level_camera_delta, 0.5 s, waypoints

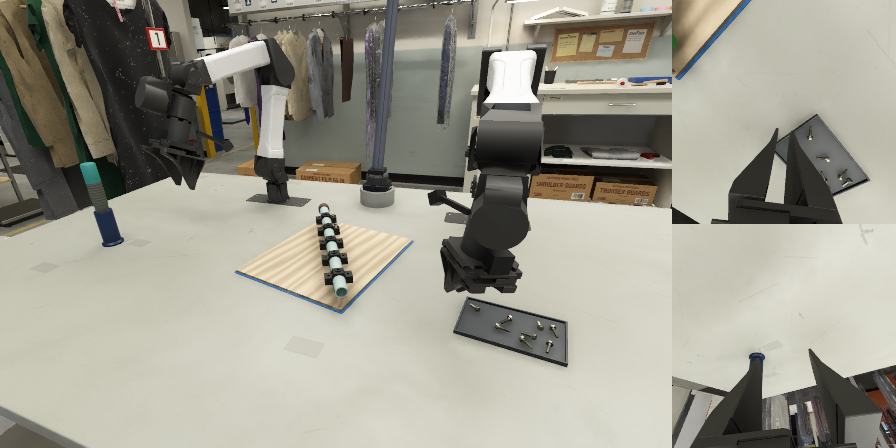R -383 255 858, -26 91 -32, 77 0 -63, 61. L 172 331 486, -13 99 5, 98 12 14, 15. Camera 381, -2 41 91, 100 4 0

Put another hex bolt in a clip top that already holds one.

L543513488515478489501
